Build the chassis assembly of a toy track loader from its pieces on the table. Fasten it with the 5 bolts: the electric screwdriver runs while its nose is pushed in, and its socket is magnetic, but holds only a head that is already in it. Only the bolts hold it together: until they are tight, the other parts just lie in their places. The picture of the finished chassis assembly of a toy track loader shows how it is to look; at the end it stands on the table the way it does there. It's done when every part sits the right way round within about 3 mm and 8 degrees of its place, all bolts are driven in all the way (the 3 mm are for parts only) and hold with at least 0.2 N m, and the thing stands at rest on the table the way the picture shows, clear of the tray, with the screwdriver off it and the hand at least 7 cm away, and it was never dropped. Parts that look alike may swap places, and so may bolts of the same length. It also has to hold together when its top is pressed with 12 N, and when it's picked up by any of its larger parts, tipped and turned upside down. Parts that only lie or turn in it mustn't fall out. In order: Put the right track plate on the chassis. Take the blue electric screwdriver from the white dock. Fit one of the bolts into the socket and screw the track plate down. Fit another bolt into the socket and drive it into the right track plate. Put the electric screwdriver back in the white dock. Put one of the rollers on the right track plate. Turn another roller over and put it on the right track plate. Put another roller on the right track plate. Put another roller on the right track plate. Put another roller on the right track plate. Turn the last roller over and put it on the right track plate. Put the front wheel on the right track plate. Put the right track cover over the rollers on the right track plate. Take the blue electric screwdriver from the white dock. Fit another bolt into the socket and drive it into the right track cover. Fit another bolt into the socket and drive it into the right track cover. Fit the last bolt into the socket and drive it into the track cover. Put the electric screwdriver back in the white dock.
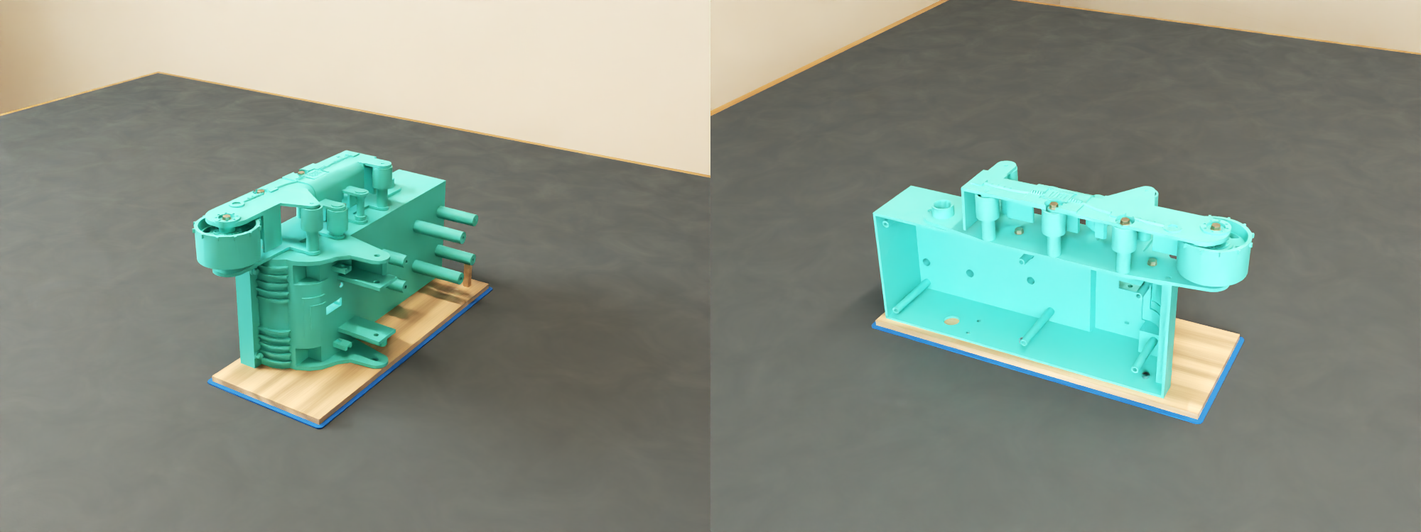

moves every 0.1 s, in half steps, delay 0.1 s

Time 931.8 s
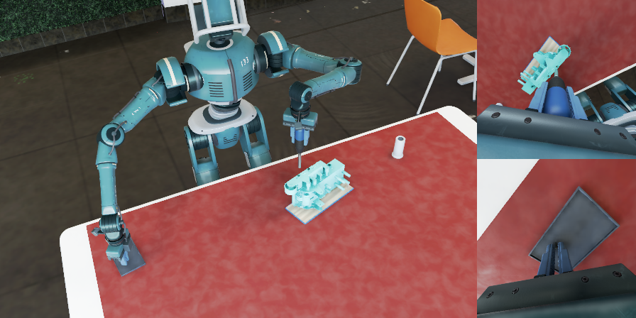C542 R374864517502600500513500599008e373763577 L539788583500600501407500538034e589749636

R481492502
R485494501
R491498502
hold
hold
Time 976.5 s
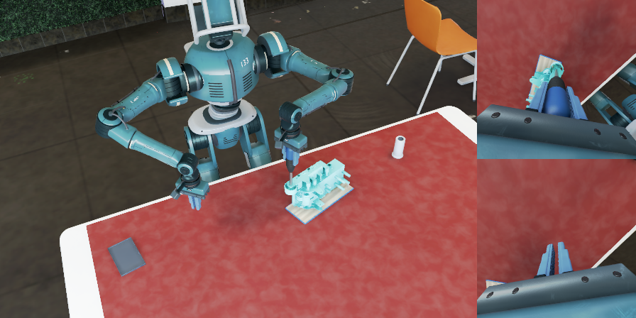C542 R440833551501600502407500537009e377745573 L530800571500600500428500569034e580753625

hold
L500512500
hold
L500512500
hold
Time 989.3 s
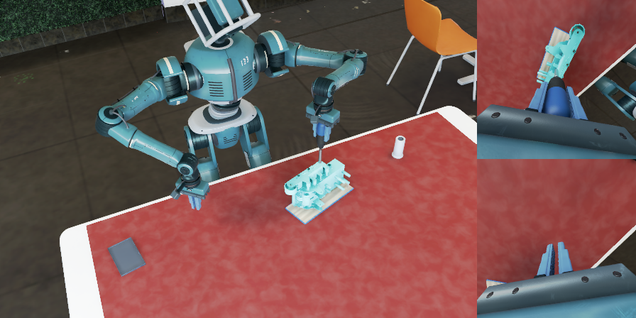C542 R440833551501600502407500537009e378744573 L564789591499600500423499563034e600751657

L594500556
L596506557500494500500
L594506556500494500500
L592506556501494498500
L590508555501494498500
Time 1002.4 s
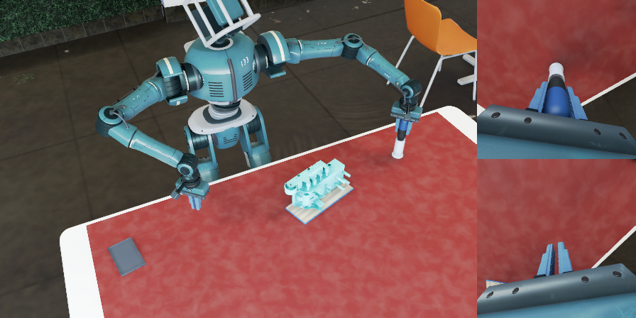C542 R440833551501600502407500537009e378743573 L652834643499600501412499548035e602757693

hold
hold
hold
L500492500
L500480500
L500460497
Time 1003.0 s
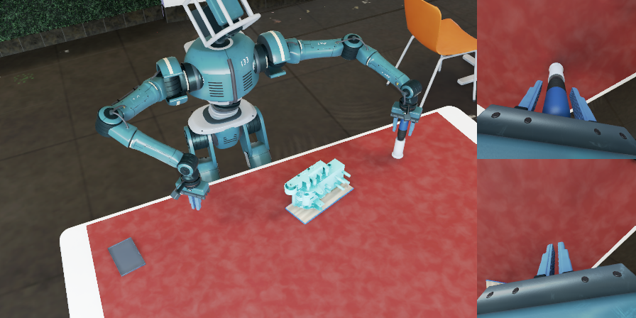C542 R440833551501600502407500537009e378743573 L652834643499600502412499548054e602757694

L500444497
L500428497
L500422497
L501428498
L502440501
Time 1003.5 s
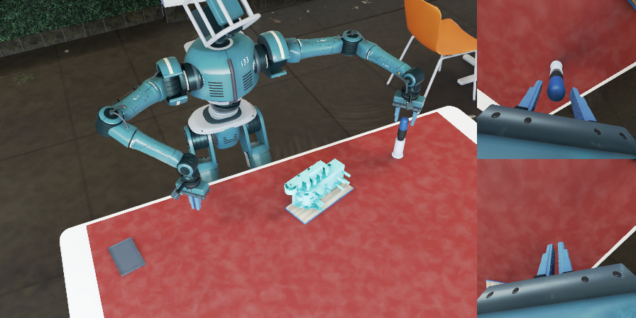C542 R440833551501600502407500537009e378743573 L652816643500600501412499548054e601754696

L502456501
L500472500
L500488497
hold
L500500500
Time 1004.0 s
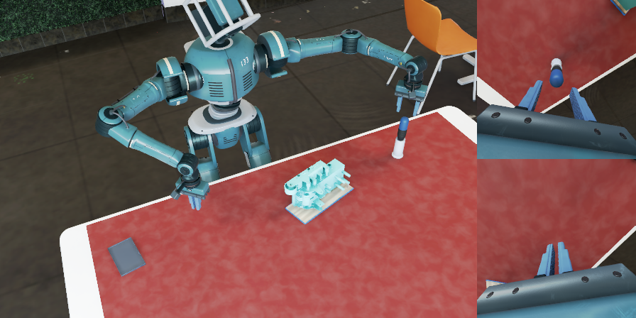C542 R440833551501600502407500537009e378743573 L652808643500600501412499548054e601753696

hold
hold
hold
hold
hold
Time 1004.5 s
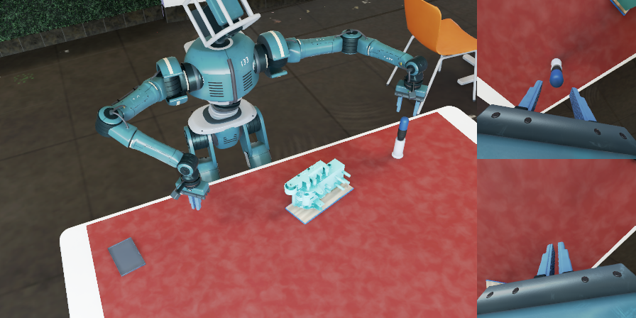C542 R440833551501600502407500537009e378743573 L652808643499600501412499548054e601753696

hold
hold
hold
hold
hold
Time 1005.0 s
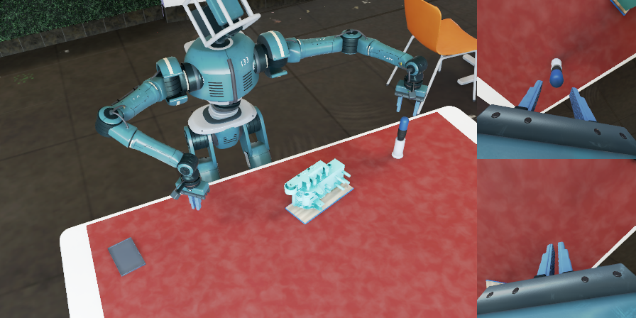C542 R440833551501600502407500537009e378743573 L652808643499600501412499548054e601753696

done
